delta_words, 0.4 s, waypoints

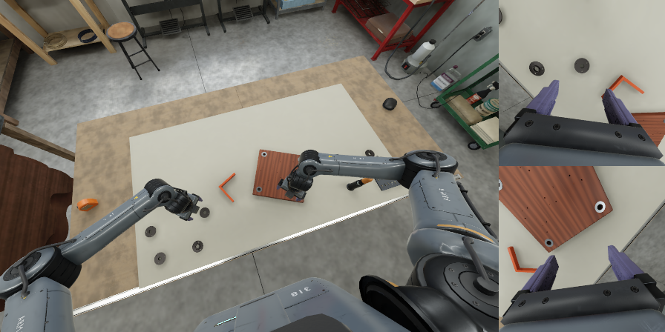R 189 794 173, 0 100 0, 84 0 -54, 94. L -261 811 97, 0 100 0, 38 0 93, 83. Base. Camera 1022, 0 93 36, 100 0 0

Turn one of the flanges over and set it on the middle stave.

R right 0 L left 2 down 155 away 1 close 3
